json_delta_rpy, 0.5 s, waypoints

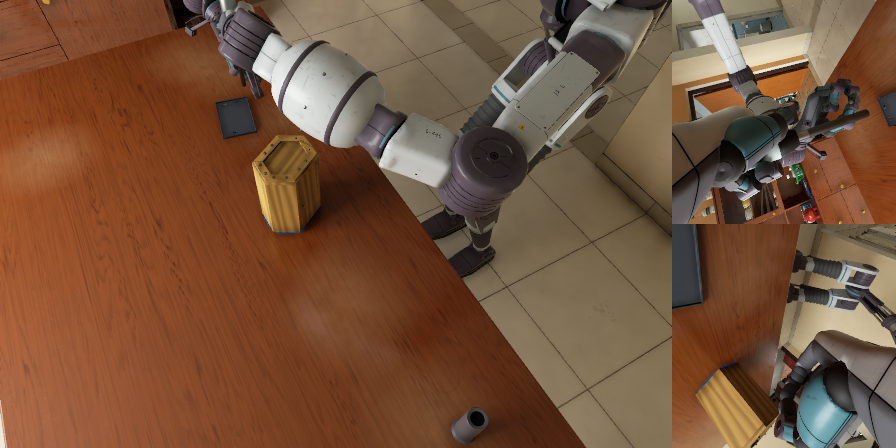R 705 -221 215, 32 92 -20, -88 21 -44, 0, tips 24 50 133, 28 66 135, 9 56 79. L 778 -214 377, 54 -75 -38, 82 57 5, 0, tips 85 -117 98, 32 -42 86, 7 -41 72. Base. Camera 962 710 1008, -26 -49 -83, -89 46 1

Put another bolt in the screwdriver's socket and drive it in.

{"right": {"position": {"x": 1.6, "y": 23.4, "z": 16.8}, "rotation": {"roll": 8.6, "pitch": 14.3, "yaw": -14.0}, "thumb": {"thumb_x": 0.5, "thumb_y": 3.9, "thumb_z": -2.0}, "index": {"index_x": 0.4, "index_y": -3.7, "index_z": -1.9}, "middle": {"middle_x": 0.0, "middle_y": 0.0, "middle_z": -0.1}}, "left": {"position": {"x": -0.4, "y": 0.3, "z": 1.0}, "rotation": {"roll": -0.4, "pitch": 0.4, "yaw": 0.1}, "thumb": {"thumb_x": -1.3, "thumb_y": -0.9, "thumb_z": 0.3}, "index": {"index_x": 0.4, "index_y": -0.9, "index_z": -6.2}, "middle": {"middle_x": 0.0, "middle_y": -4.3, "middle_z": -1.9}}, "base": {"forward": -0.9, "left": 0.1, "turn_left": 0.0}}
